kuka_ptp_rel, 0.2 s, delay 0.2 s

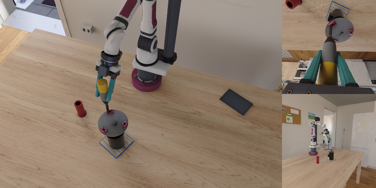R joints 6 -8 114 -14 52 -14, 383 -45 337, 50 -6 -87, 11 99 -1, 37. Camera 844 283 1118, -54 -20 -82, -34 94 -1

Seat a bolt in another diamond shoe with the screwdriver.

GRIP(27.2)
